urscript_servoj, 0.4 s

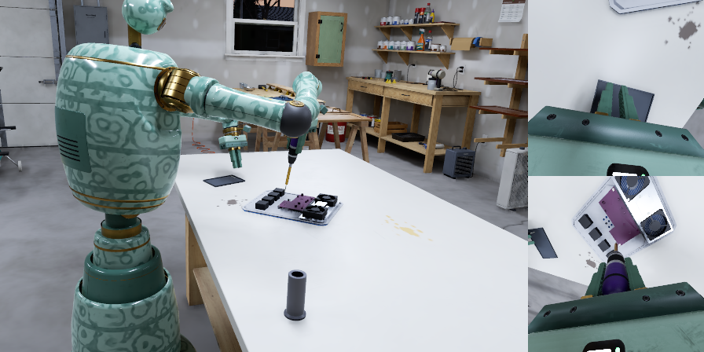R joints 69 68 -52 109 130 -116 -99, 451 -341 229, 3 20 -98, -8 -98 -20, 32. L joints 76 15 -81 62 115 -85 150, 554 25 74, -10 -38 -92, -99 13 6, 13. Torso joints 306. Base. Camera -716 -1222 557, 73 63 -28, 66 -75 4
servoj([1.2007, 1.1942, -0.9070, 1.8973, 2.2760, -2.0330, -1.7265]) # right
rq_move(182) # right
servoj([1.3334, 0.2559, -1.4153, 1.0786, 2.0066, -1.4763, 2.6134]) # left
rq_move(226) # left
set_torso([0.306])
set_base([0.000, 0.000, 0.0000])

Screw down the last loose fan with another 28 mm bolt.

servoj([1.1610, 1.3222, -0.9220, 1.9245, 2.2190, -2.1015, -1.7959]) # right
rq_move(255) # right
servoj([1.3943, 0.1950, -1.5615, 0.9826, 1.8612, -1.5709, 2.7583]) # left
